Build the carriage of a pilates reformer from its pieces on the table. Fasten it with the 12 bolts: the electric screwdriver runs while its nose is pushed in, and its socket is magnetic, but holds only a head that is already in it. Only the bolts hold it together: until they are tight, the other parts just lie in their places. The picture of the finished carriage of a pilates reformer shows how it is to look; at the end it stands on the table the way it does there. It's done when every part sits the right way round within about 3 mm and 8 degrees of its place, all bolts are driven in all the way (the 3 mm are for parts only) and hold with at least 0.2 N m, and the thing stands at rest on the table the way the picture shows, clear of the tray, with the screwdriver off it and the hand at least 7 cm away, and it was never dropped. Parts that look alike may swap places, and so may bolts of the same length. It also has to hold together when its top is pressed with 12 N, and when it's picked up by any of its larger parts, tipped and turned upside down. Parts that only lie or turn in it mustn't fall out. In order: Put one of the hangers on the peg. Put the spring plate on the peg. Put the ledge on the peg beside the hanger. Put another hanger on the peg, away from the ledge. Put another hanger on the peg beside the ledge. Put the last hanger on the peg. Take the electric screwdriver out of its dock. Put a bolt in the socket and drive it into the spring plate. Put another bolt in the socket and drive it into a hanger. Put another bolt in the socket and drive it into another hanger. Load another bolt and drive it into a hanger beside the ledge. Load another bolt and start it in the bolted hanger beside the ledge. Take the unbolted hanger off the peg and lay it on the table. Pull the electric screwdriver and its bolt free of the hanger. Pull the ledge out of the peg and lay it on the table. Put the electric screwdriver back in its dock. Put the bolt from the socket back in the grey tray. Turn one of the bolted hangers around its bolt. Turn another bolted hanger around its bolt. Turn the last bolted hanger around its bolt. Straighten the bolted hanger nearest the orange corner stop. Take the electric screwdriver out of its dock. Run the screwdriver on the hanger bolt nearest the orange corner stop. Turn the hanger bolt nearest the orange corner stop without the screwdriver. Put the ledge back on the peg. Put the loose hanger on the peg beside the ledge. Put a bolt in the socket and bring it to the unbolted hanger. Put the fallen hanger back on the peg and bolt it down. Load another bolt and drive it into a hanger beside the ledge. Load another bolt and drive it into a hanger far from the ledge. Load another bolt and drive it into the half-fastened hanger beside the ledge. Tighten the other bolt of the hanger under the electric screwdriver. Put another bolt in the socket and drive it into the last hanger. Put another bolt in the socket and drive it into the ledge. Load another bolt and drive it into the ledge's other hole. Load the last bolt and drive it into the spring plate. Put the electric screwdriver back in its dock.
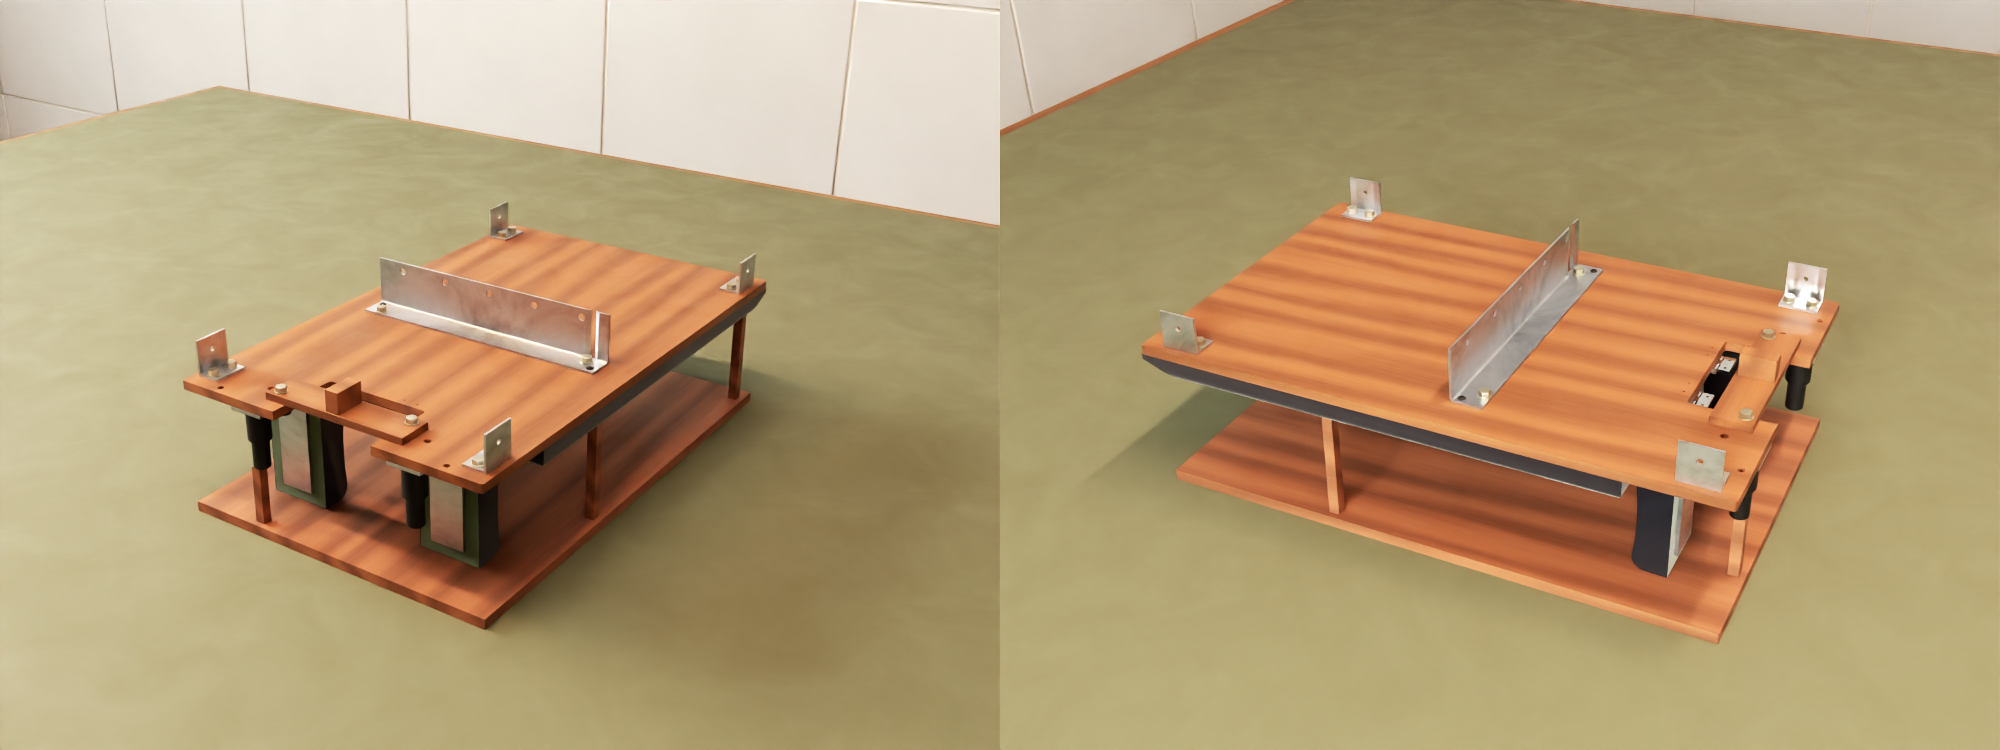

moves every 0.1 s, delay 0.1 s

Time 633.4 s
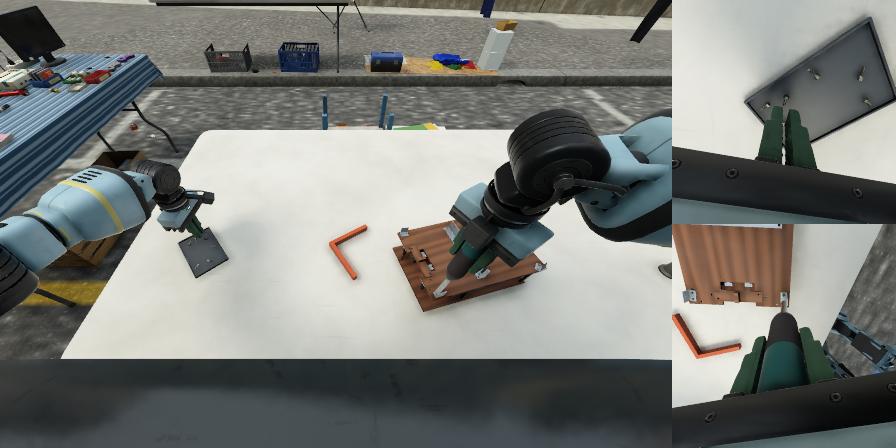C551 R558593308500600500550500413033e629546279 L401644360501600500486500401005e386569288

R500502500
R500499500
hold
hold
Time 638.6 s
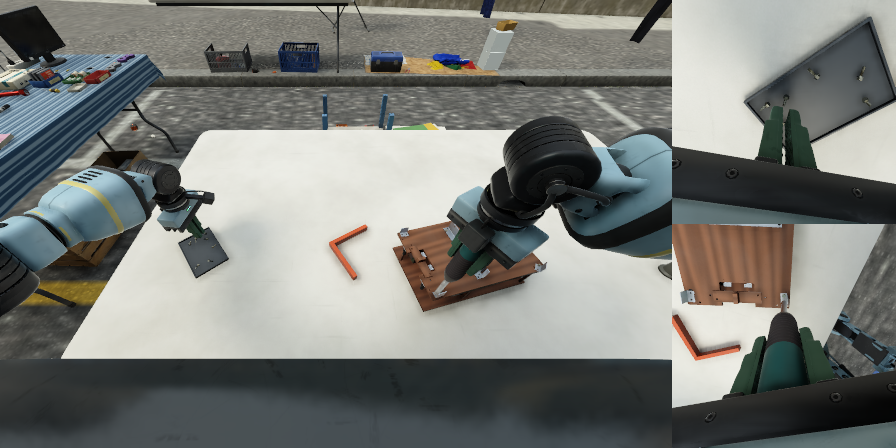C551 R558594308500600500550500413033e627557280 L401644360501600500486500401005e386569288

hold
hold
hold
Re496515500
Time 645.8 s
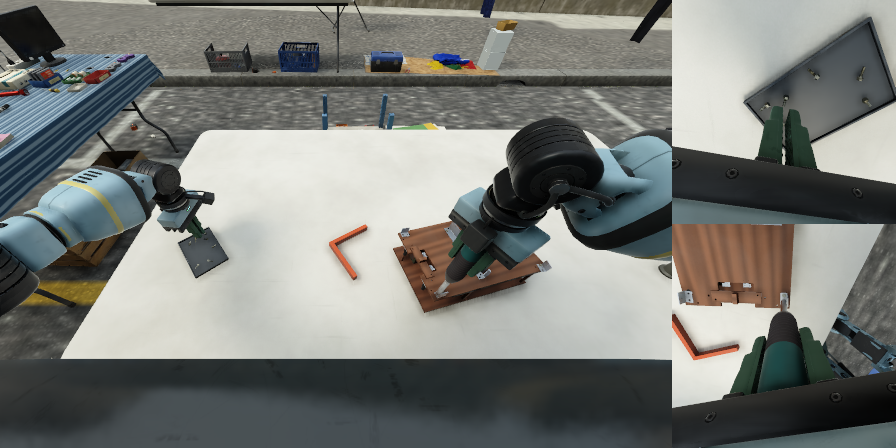C551 R558595308499600499550500413033e628556279 L401644360501600500486500401005e386568288

R499496500
hold
hold
hold
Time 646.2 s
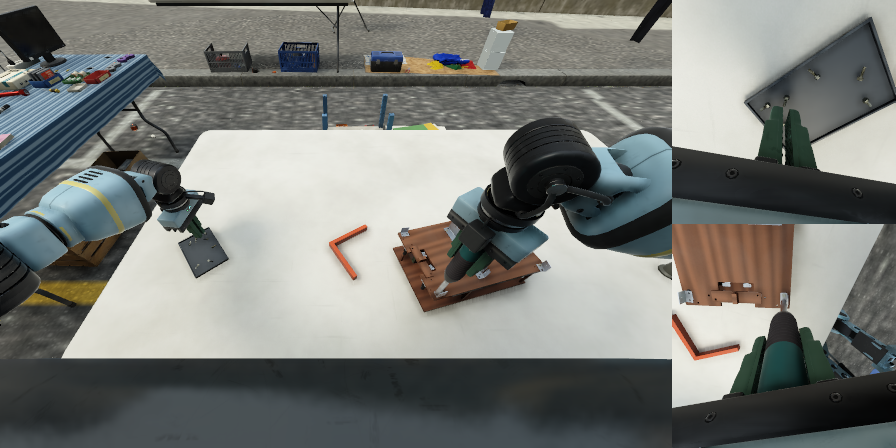C551 R558595308499600499550500413033e628556279 L401645360501600500486500401005e386569288

hold
hold
hold
R498498499
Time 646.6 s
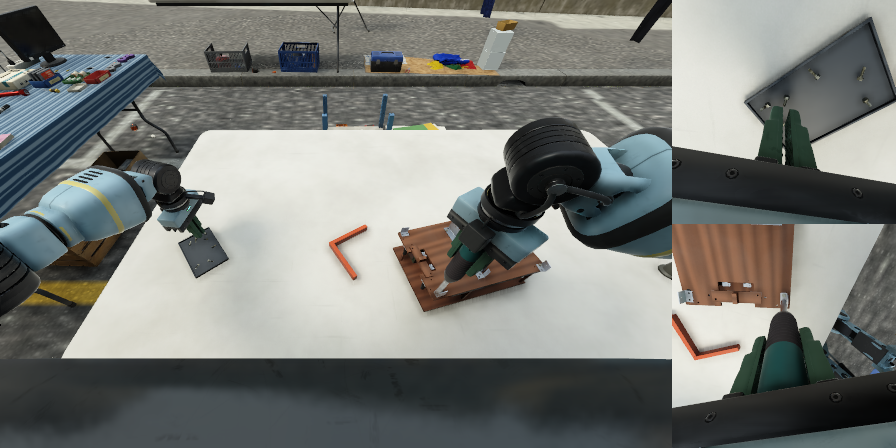C551 R558595308499600500550500413033e628556279 L401644360501600500486500401005e386569288

R496500499
R496500498
R498497499
hold
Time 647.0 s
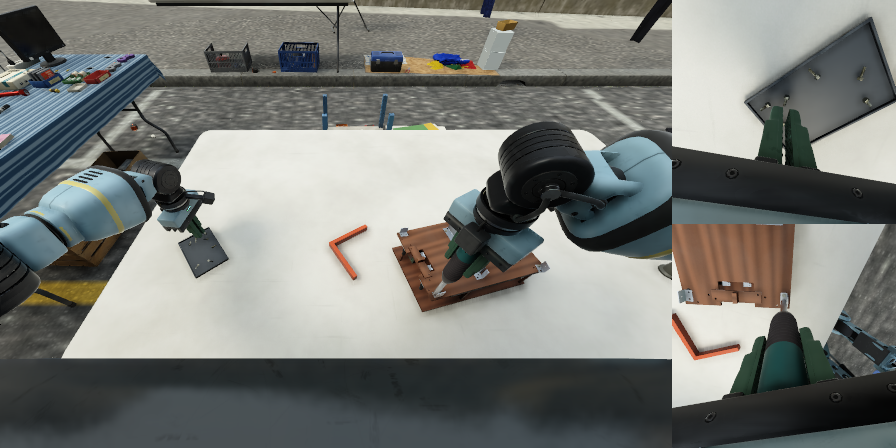C551 R557595307500600500550500413033e627556280 L401644360501600500486500401005e386569288

R501496500
R503496500
R503495501
R502495501
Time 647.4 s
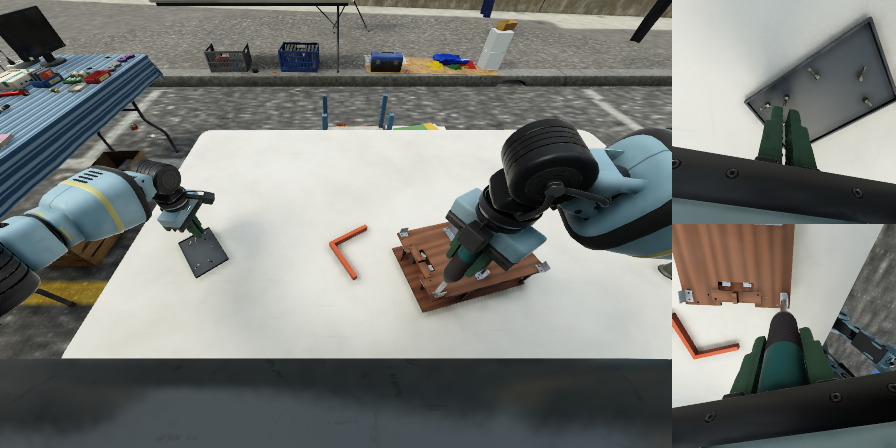C551 R558595307499600499550500413033e627556279 L401644360501600500486500401005e386569288

R501496501
hold
hold
hold
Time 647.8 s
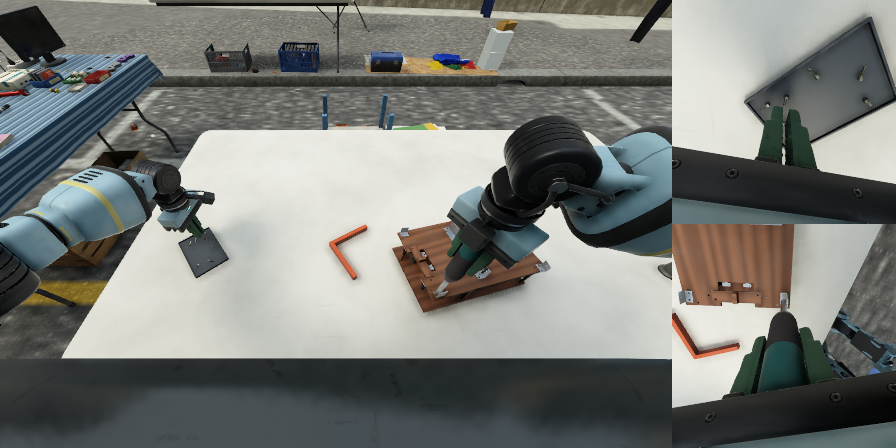C551 R558594308499600499550500413033e628556279 L401645360501600500486500401005e386569288

hold
R502499501
R504502502
R505502502
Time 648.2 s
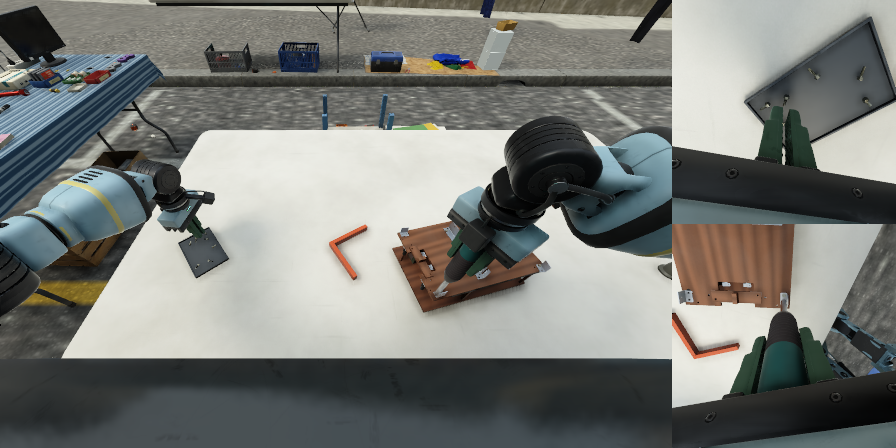C551 R558595308499600499550500414033e628556279 L401645360501600500486500401005e386569288

R503499501
hold
R499496500
R498495500
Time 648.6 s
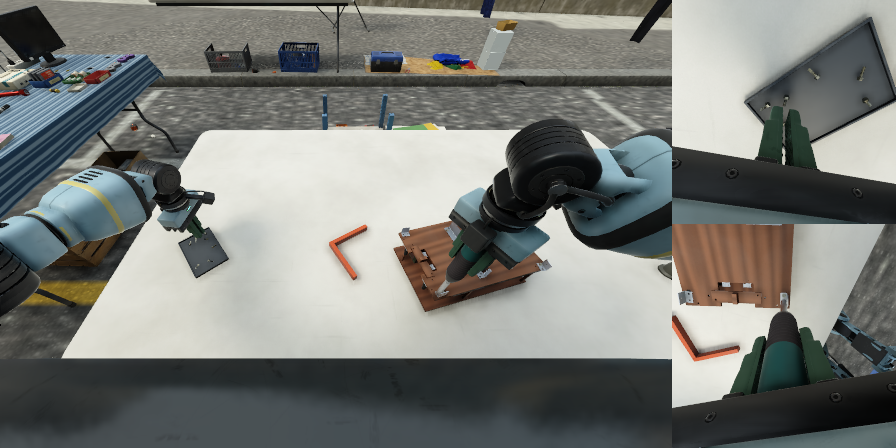C551 R559595308500600500550500413033e628556279 L401645360501600500486500401005e386569288

R497495499
R497495499
hold
hold
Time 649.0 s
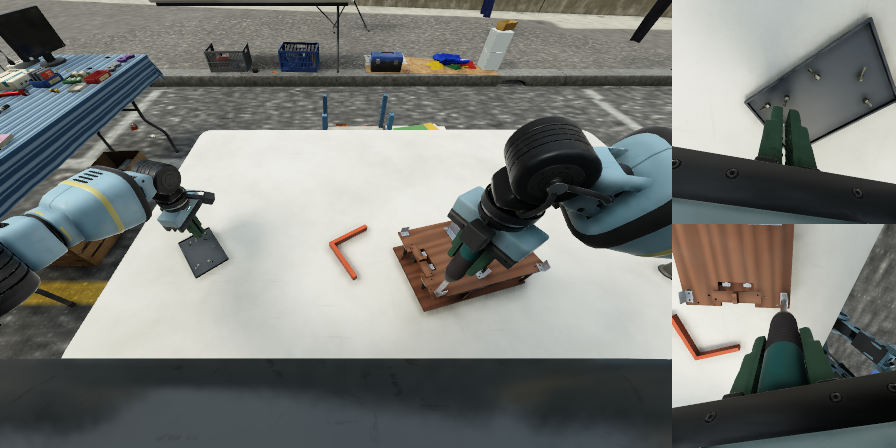C551 R558595308499600499550500413033e628556279 L401644360501600500486500401005e386569288

hold
hold
hold
hold
